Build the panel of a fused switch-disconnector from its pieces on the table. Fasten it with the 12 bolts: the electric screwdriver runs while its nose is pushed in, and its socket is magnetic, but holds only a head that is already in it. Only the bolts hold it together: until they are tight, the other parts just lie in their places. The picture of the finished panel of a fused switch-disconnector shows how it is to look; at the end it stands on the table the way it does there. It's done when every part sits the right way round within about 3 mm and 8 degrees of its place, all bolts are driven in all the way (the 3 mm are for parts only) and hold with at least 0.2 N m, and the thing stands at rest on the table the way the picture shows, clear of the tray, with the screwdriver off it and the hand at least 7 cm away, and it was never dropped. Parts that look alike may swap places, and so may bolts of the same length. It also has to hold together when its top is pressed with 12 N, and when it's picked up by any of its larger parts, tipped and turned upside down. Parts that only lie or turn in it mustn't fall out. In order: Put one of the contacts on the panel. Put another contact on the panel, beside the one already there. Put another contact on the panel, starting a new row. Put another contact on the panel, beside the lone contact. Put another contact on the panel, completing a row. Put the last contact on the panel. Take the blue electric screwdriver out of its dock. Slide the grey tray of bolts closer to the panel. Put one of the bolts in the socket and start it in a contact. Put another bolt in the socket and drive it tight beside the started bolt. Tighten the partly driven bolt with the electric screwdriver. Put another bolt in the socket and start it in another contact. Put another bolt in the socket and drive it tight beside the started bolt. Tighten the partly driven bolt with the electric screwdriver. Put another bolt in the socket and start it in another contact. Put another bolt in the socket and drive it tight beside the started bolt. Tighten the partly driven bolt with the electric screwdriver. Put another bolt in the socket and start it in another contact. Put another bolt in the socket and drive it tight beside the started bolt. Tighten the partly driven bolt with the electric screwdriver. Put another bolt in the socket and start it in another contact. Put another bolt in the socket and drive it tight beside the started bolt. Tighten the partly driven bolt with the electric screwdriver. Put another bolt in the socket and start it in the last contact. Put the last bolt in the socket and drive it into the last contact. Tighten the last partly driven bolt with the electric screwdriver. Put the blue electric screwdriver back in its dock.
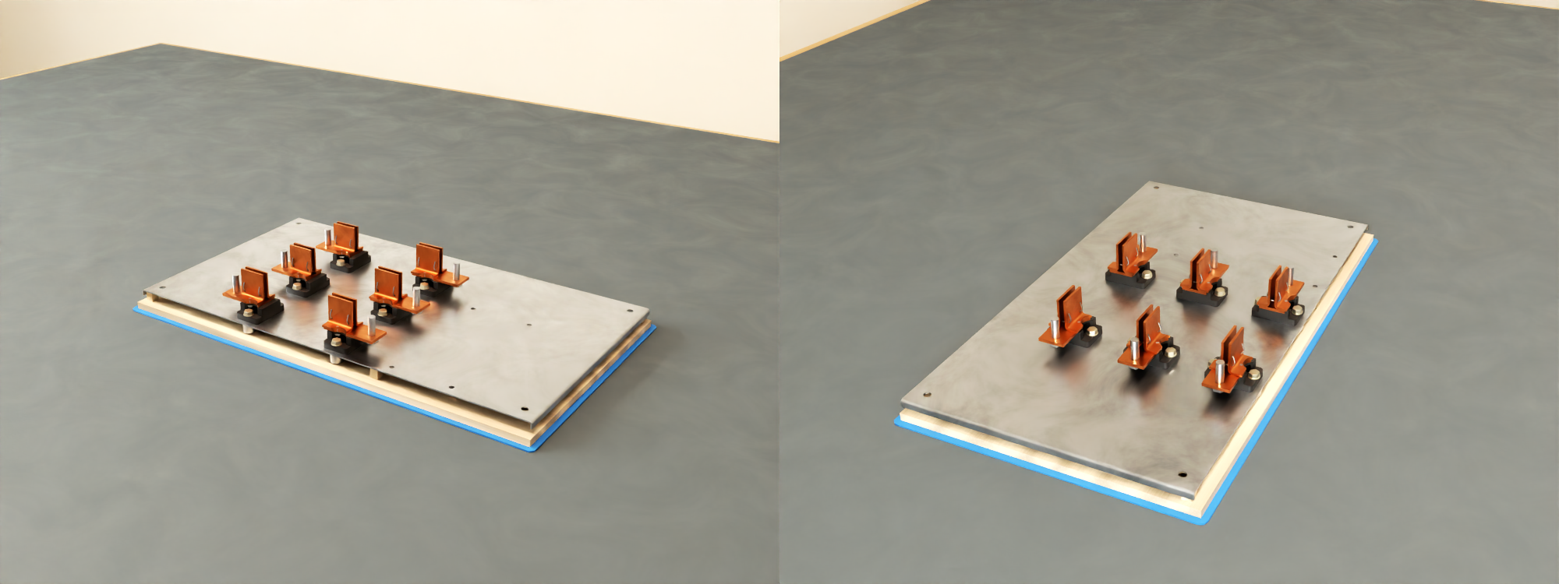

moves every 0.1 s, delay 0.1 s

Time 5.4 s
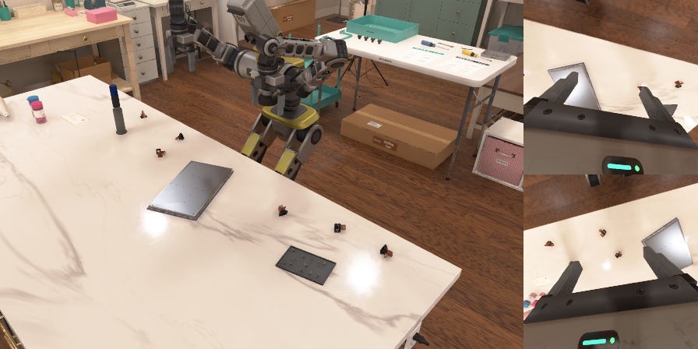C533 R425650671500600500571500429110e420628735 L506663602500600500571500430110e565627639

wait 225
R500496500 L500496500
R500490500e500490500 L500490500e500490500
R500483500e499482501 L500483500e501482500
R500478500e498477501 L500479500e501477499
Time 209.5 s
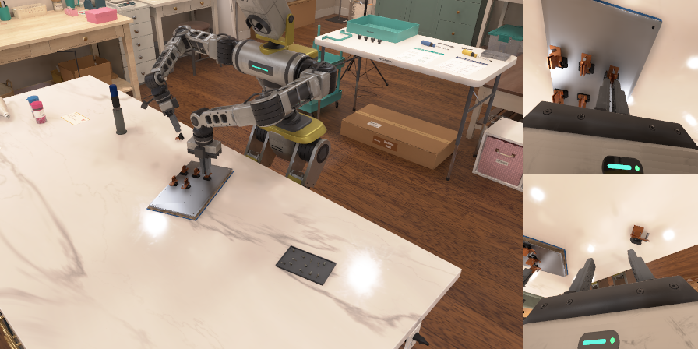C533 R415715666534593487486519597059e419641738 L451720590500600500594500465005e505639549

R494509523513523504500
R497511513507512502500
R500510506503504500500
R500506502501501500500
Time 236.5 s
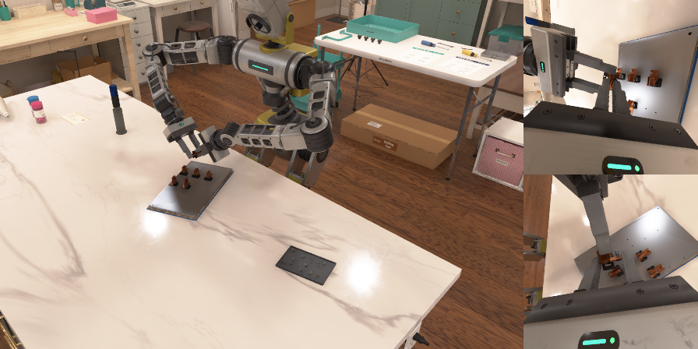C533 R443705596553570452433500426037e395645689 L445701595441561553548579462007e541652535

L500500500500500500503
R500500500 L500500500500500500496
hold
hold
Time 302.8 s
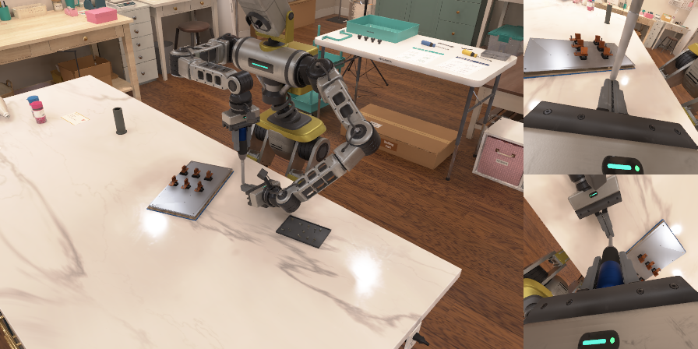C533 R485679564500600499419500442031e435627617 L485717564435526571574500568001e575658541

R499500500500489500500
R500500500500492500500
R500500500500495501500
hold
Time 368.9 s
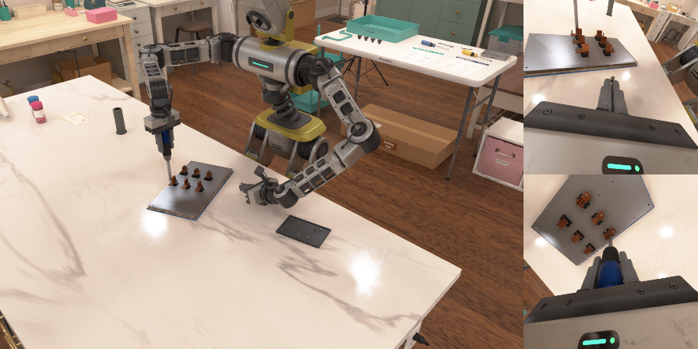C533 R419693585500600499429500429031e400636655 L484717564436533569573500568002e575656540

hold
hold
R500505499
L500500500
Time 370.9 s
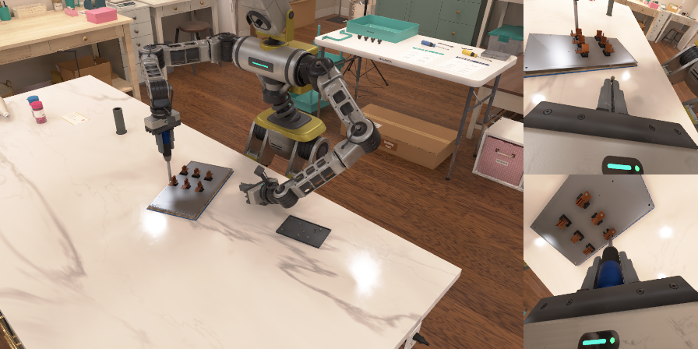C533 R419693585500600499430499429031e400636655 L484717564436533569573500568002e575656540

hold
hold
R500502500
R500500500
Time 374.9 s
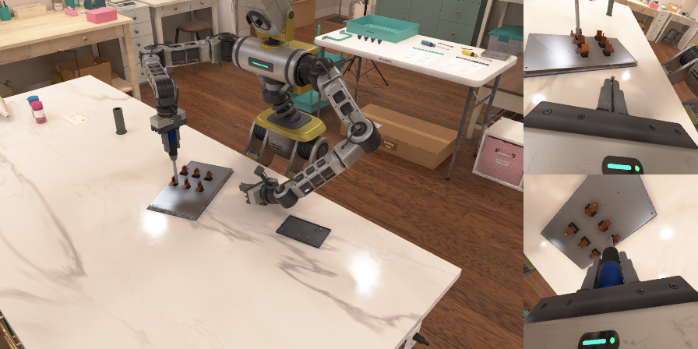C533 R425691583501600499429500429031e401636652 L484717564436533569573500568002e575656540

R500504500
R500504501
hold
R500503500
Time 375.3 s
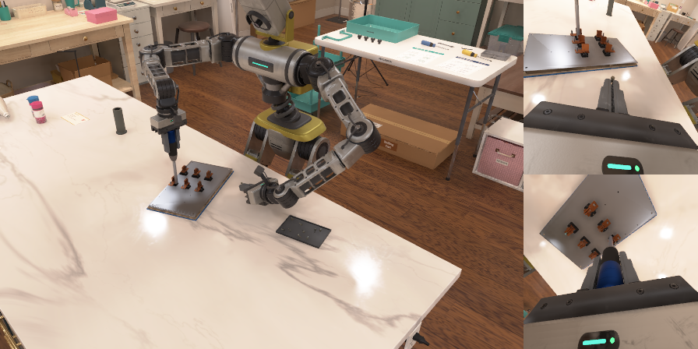C533 R425692583500600499429499429031e401636652 L484717564436533569573500568002e575656540

R500502500
hold
R500501501
hold
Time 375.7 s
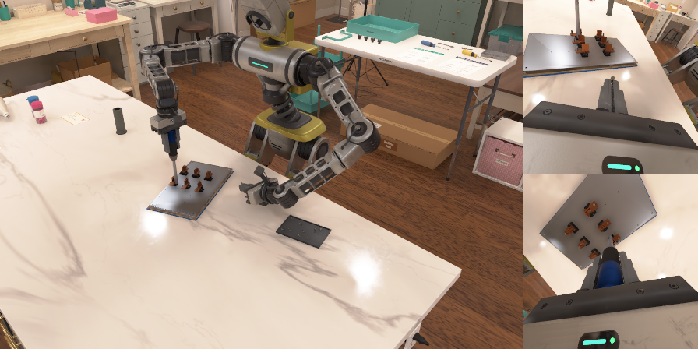C533 R425692583500600499429500429031e401636652 L484717564436533569573500568002e575656540

hold
hold
hold
hold
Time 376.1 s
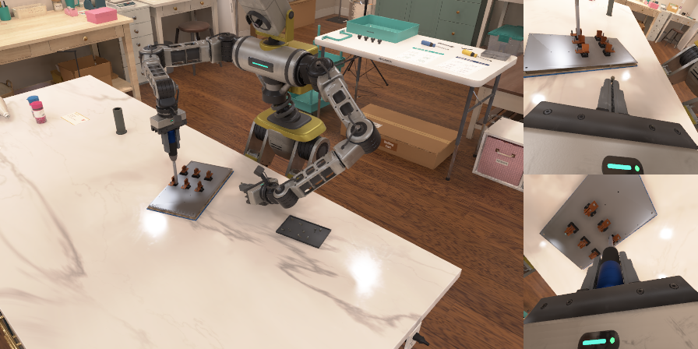C533 R425692583500600499429499429031e401636653 L484717564436533569573500568002e575656540

hold
hold
hold
R501502500
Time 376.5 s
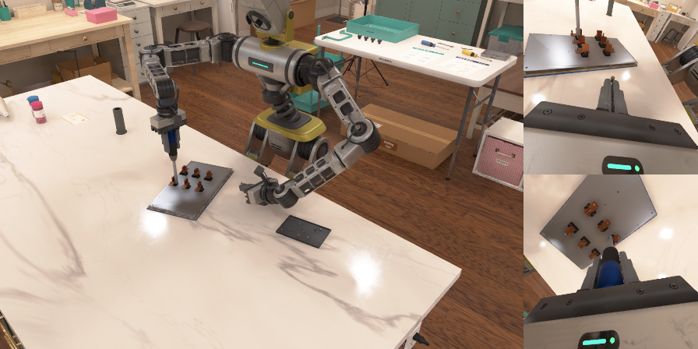C533 R425692583500600499429499429031e401636653 L484717564436533569573500568002e575656540

R501503500
R501505500
R500506499
hold
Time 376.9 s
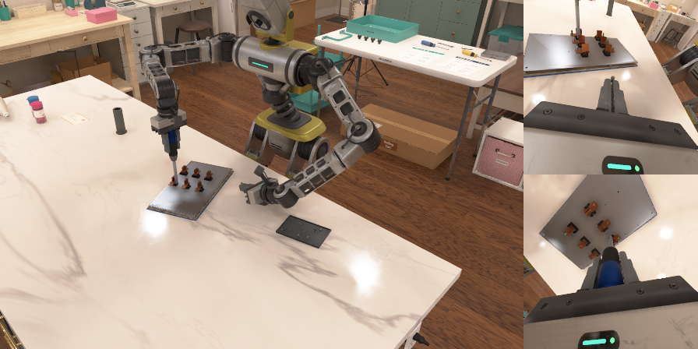C533 R425692583500600499429499429031e401636652 L484717564436533569573500568002e575656540

hold
hold
R501503500
hold
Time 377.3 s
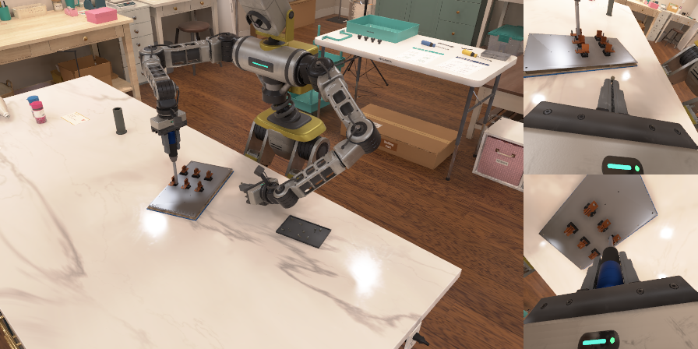C533 R425693583500600499429499429031e401636652 L484717564436533569573500568002e575656540

hold
R500504500
hold
hold
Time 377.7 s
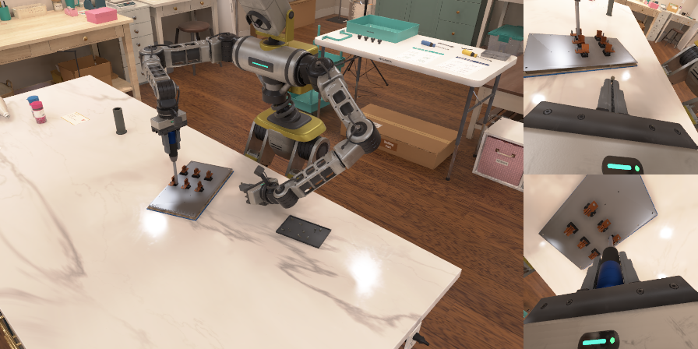C533 R425693583500600499429499429031e401636652 L484717564436533569573500568002e575656540

R500504500
hold
hold
R500504500
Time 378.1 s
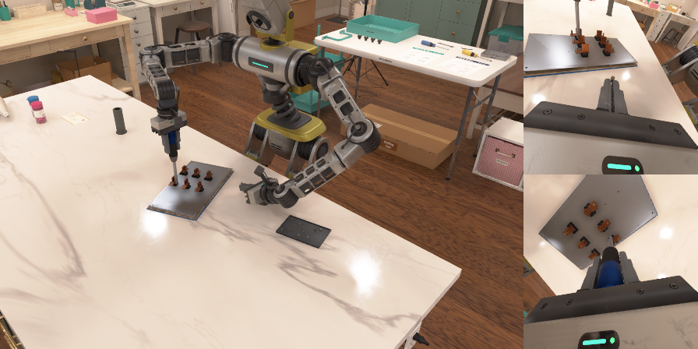C533 R425693583500600499429499429031e401636652 L484717564436533569573500568002e575656540

hold
hold
hold
R500504500
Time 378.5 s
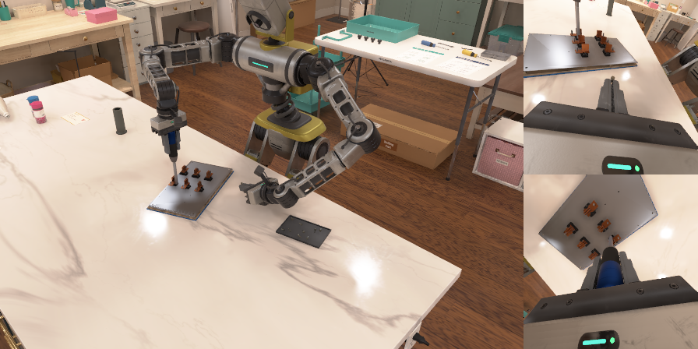C533 R425693583500600499429499429031e401636652 L484717564436533569573500568002e575656540

hold
hold
hold
hold
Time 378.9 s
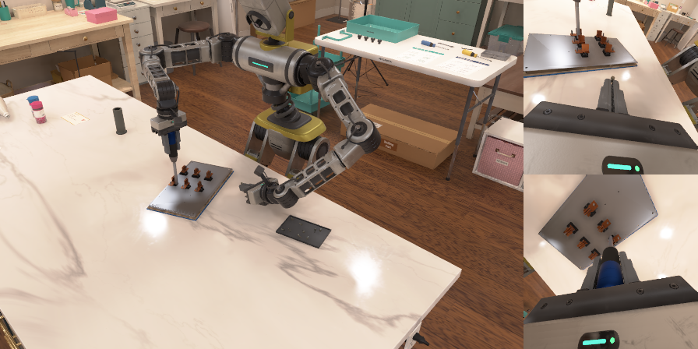C533 R425693583500600499429499429031e401636652 L484717564436533569573500568002e575656540

R500504501
hold
hold
R500504500
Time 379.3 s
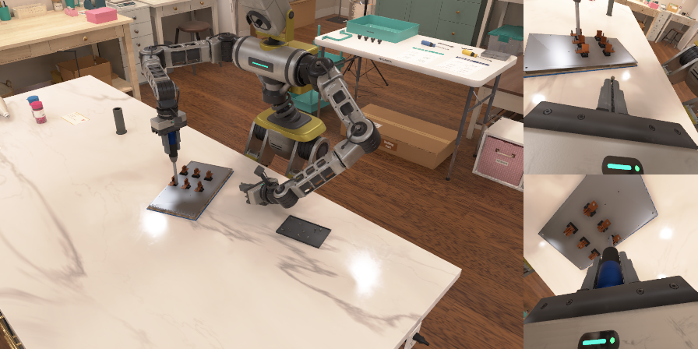C533 R425693583500600499429499429031e401636652 L484717564436533569573500568002e575656540

hold
R501505500
hold
hold
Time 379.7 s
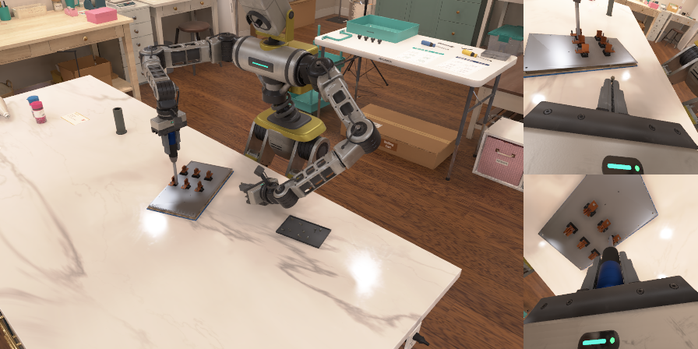C533 R425693583500600499430499429031e401636652 L484717564436533569573500568002e575656540

hold
R500503500
R500501500
R500500500
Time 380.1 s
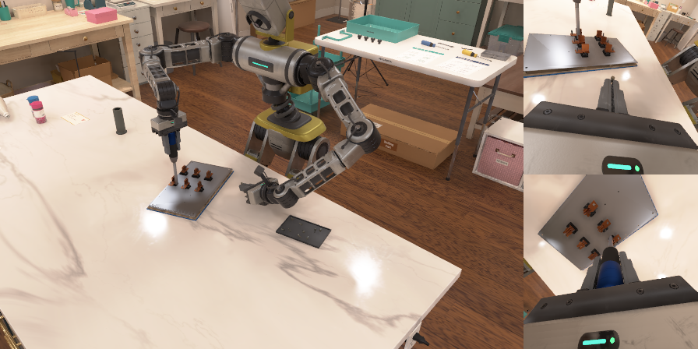C533 R425693583500600499429499429031e401636652 L484717564436533569573500568002e575656540

R500499500
R500499500
hold
hold
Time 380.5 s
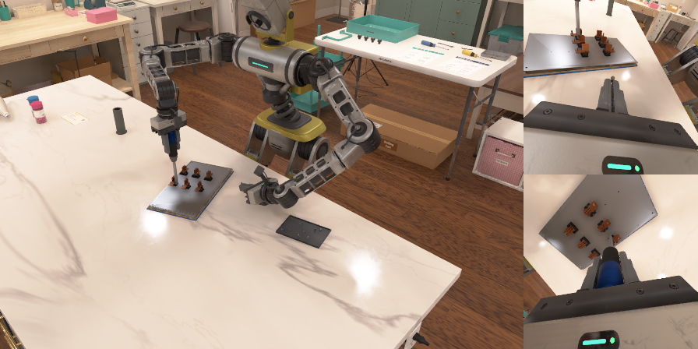C533 R425693583500600499429499429031e401636652 L484717564436533569573500568002e575656540

hold
hold
hold
hold
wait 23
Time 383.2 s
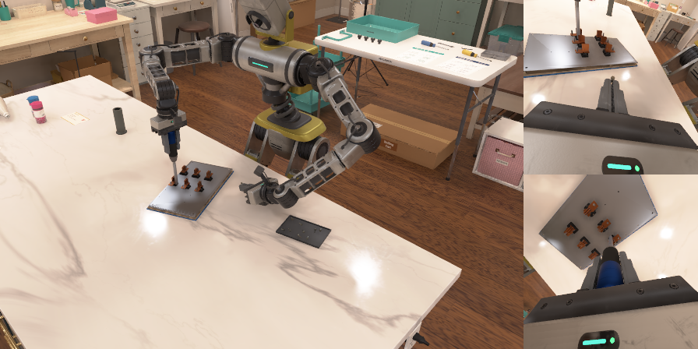C533 R425693583500600499429499429031e401636652 L484717564436533569573500568002e575656540

hold
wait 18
R501498500
R501494501
R501487501
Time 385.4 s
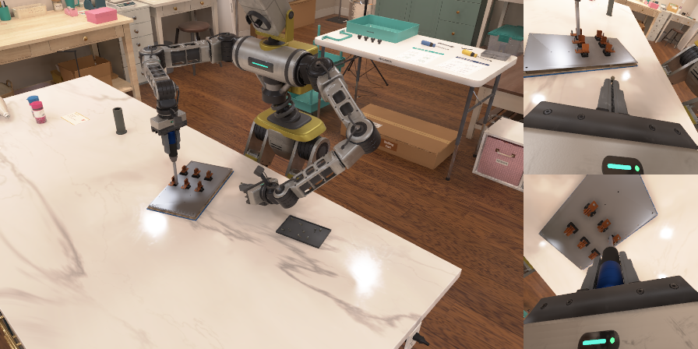C533 R425693583500600499429499429031e401636652 L484717564436533569573500568002e575656540

R502477500500499499500
R506471497500495500500
R518468492500484500500
R530469488500473500500
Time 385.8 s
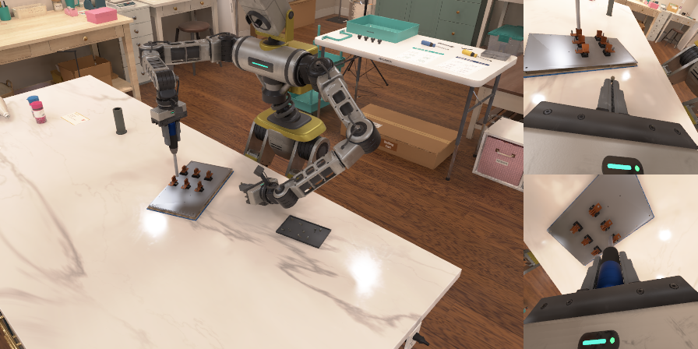C533 R427683583501600499434500425031e401632652 L484717564436533569573500568002e575656540

R537474485500467501500
R540480484500464501500
R541484483500463500500
R541488482500463499500
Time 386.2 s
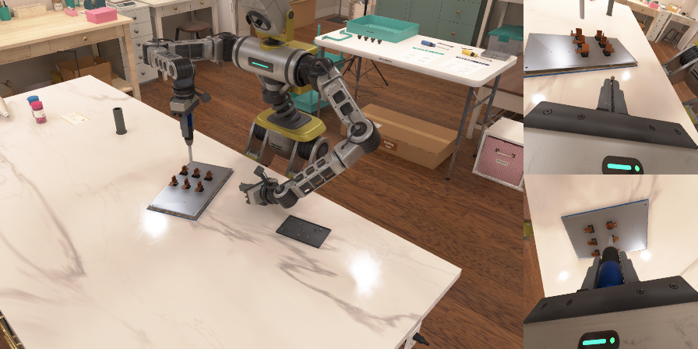C533 R443673577500600499478500402031e407627641 L484717564436533569573500568002e575656540

R541492482500463500500
R541495483500463500500
R541496483500463500500
R541499484500463500500
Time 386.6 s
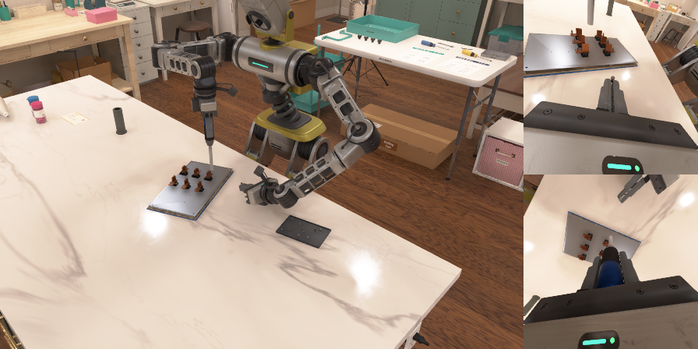C533 R461670569501600501533500405031e418625629 L484717564436533569573500568002e575656540

R542503486500463500500
R540508487500465499500
R533512488499470499500
R524514491499478500500
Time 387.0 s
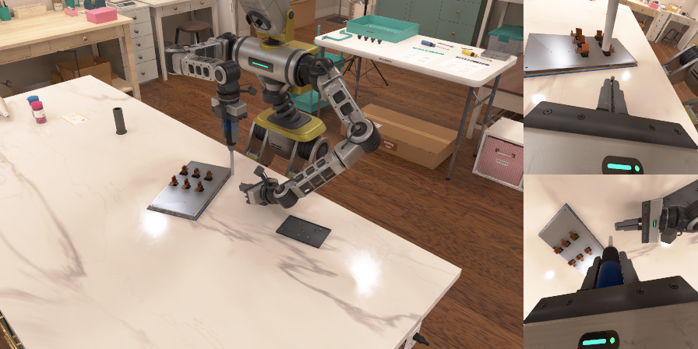C533 R478672564501600501576500435031e431626619 L484717564436533569573500568002e575656540

R512513496500489500500
R503510499
R499505500
R499501500500500500500
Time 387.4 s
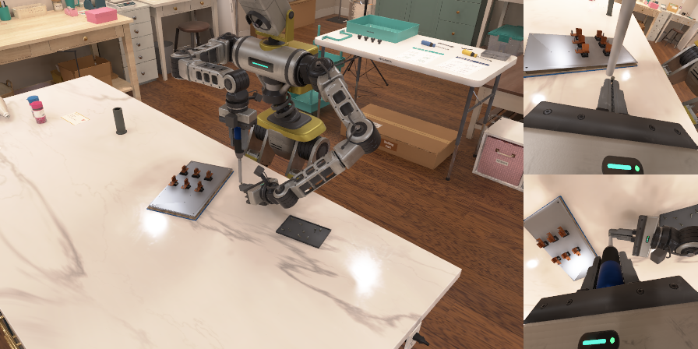C533 R483677562501600501585500447031e436629616 L484717564436533569573500568002e575656540

hold
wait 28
R500499501
R500499504
R501499506
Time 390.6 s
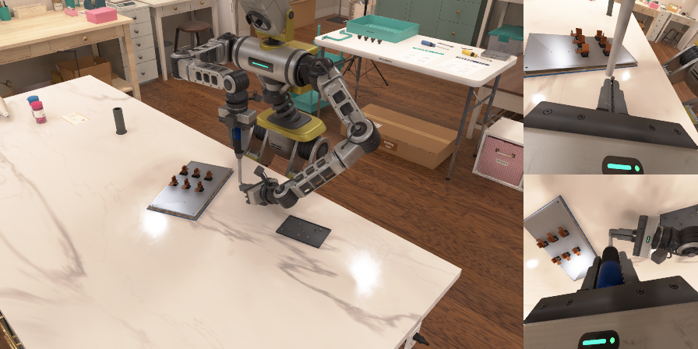C533 R483677562500600501585500447031e435629616 L484717564436533569573500568002e575656540

R502500506
R501502504
R500502503 L500499500
R500502502
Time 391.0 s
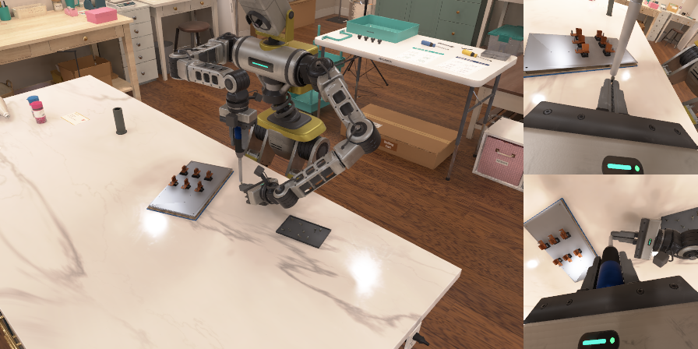C533 R483678564500600501585500447031e434629617 L484717564436533569573500568002e575656540

R500502500 L500500500
R501502499
R502501499
R502501499
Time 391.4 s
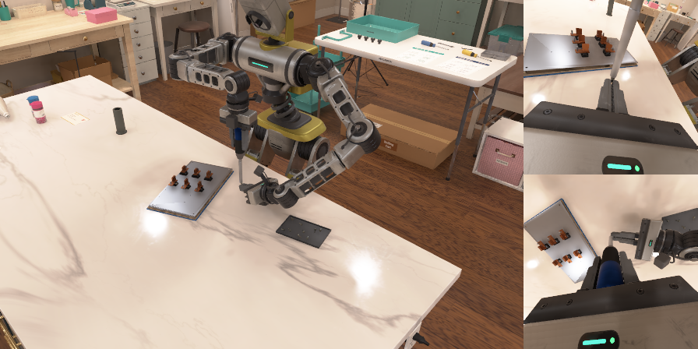C533 R483679564501600501585500447031e434630617 L484717564436533569573500568002e575656540

R502501498
R502501498 L500499500499500499500
L499499501497500497500
R501500500499507500500 L499498501494500495500
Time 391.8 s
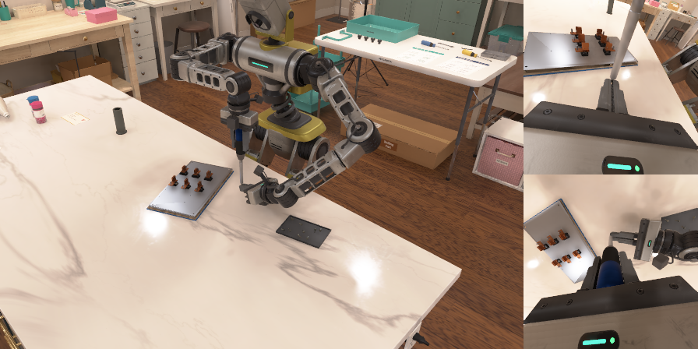C533 R484679564500600502585501447031e435630616 L484718564437535569573500568002e575656540

R500500500499527499500 L500499500493500494500
R500500499498545499500 L501499499494500495500
R500500500498553499500 L501499499
R500500500499554499500
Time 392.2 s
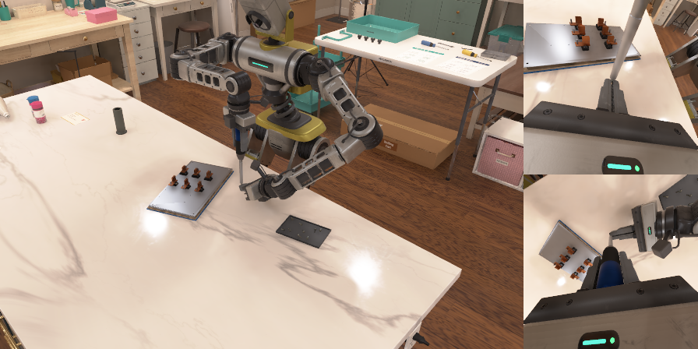C533 R484679564500600501552501415031e435629616 L484717564440546565573500568002e576652539

R500500500499554499500
R501500500499554500500
R501500500499554500500
R501500500500554500500
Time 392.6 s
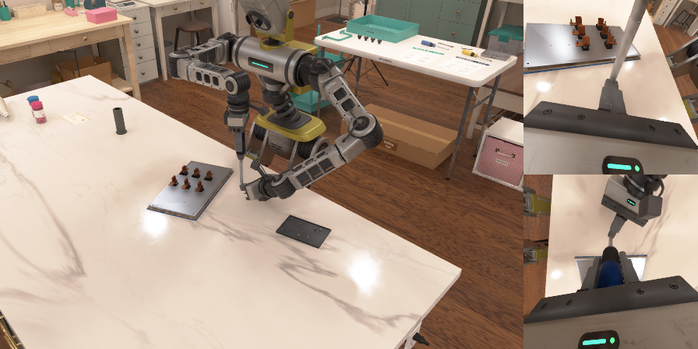C533 R484679564501600500475500403031e434629617 L484717564440546565573500568000e576651539

R501500500499554500500
R501500500499546499500
R501500500499522499500
R500500500499499500500
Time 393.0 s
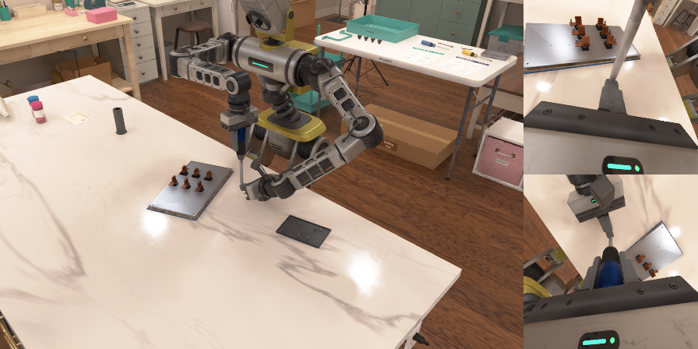C533 R484680564500600500419500442031e434628617 L484717564440546565573500568000e576651539

R500500500499489500500
R500500501499489499500
R500500500500492499500
R500500500500495499500
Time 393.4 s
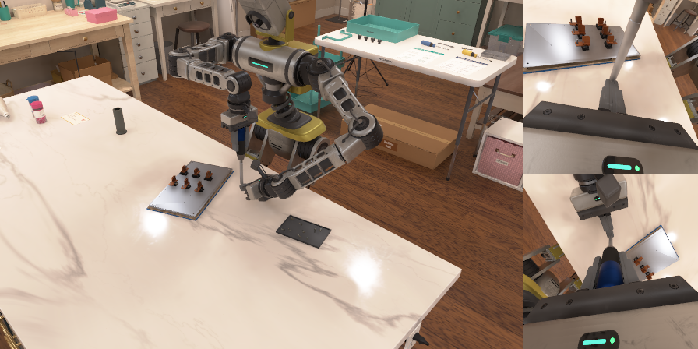C533 R484680565500600499427499432031e434628617 L484717564440546565573500568000e576651539

R501500500500497500500
hold
hold
hold
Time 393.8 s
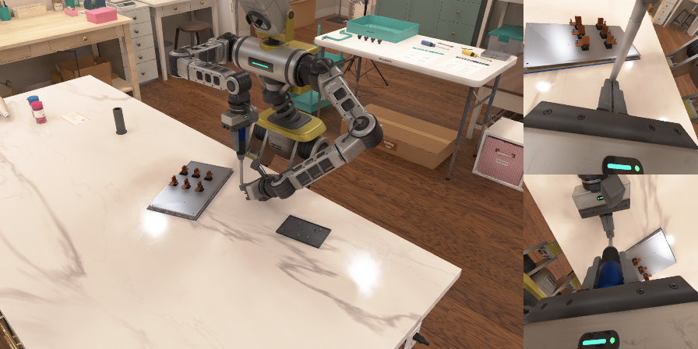C533 R484680565500600499430499429031e434628617 L484717564440546565573500568001e576651539

hold
R500500500
hold
hold
L500500500500500500511
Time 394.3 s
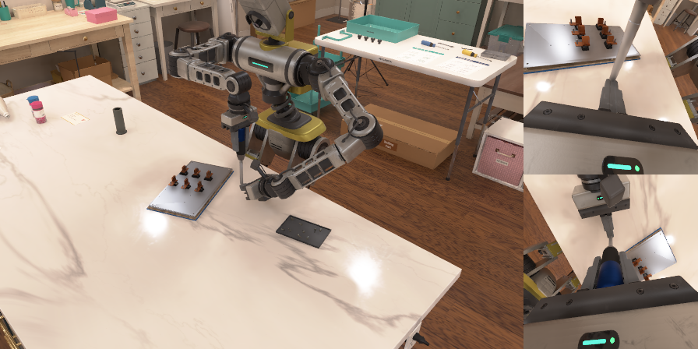C533 R484680565500600499429500429031e434628617 L484717564440546565573500568000e576651539

hold
hold
hold
hold
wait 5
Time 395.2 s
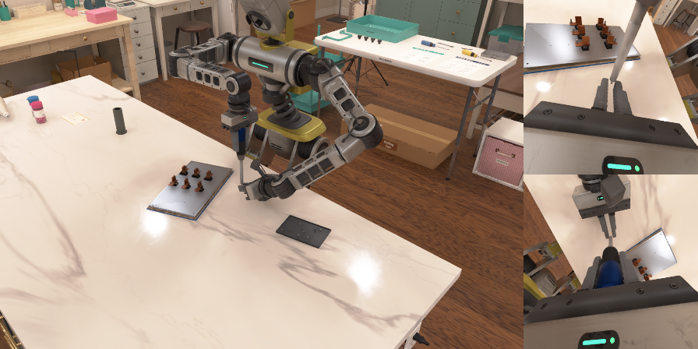C533 R484680565500600499429500429031e434628617 L484717564440546565573500568011e576651539

hold
hold
hold
hold
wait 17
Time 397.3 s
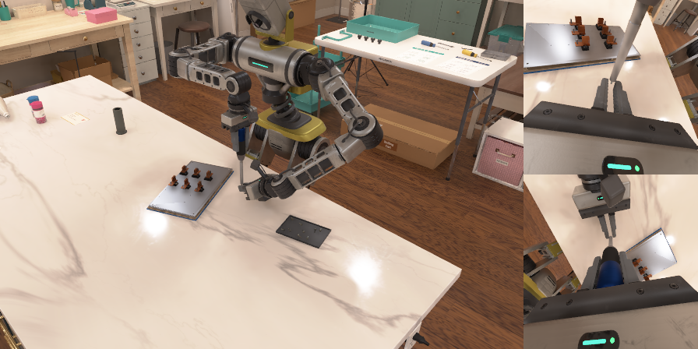C533 R484680565500600499429500429031e434628617 L484717564440546565573500568011e576651539

hold
hold
hold
hold
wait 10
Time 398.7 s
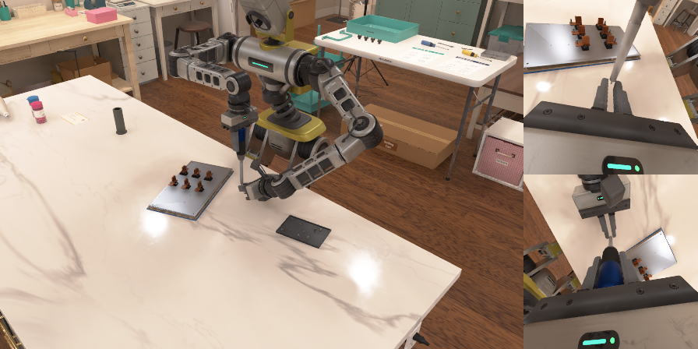C533 R484680565500600499429500429031e434628617 L484717564440546565573500568011e576651539

hold
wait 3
R500496500 L502500497
R500490500 L507499492
R493487502 L514500485501496495500
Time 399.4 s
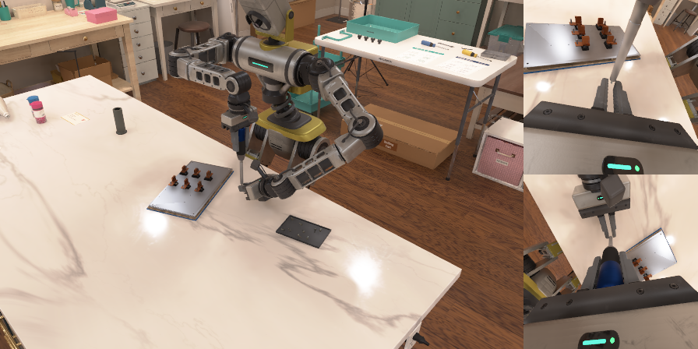C533 R484680565500600499429500429031e434628617 L484717564440546565573500568011e576651539

R480491507 L521502478503489485500
R466496511 L526503473504483477503
R456501513 L527503472505479471500
R452505514 L527503473506477469495
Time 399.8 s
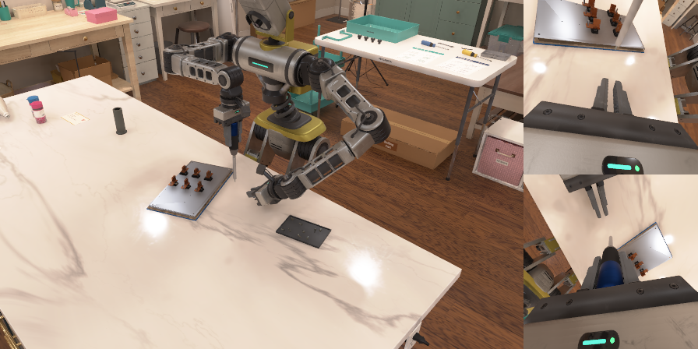C533 R476676567500600499429499429031e427626621 L493718555441555559561484577014e582647541

R451507514 L527504474506475468500
R452507515 L529505474505474468500e508484503
R454504516 L529506473504473470500
R457504516 L529506473503471471500
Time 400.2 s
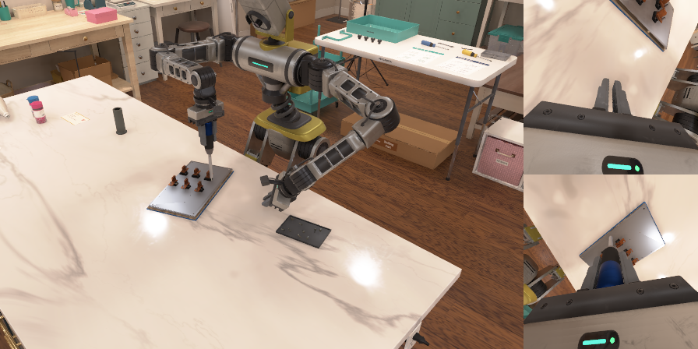C533 R455679573501600499429500429031e414628633 L505719544453576545516458589008e587639543

R461508515 L531505473501469473500
R470512511 L532503472499468474500
R484514505 L532504472498467476500
R495512500 L530505471497467477500
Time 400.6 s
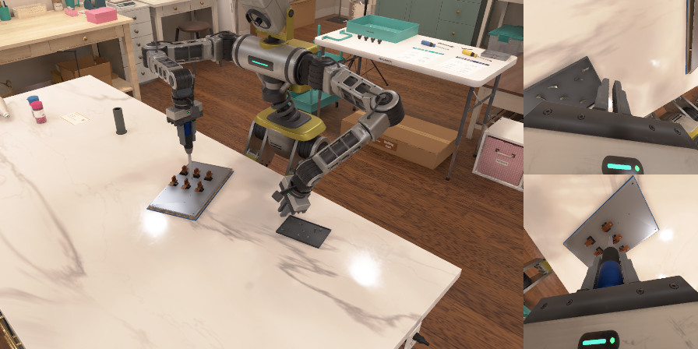C533 R438682578501600499429500429031e405630643 L518721532470591529460460582008e591636544

R499506499 L530504471495466477500
L529503472494467478500e499503499
L527504476495470481500
L521506483496477485500
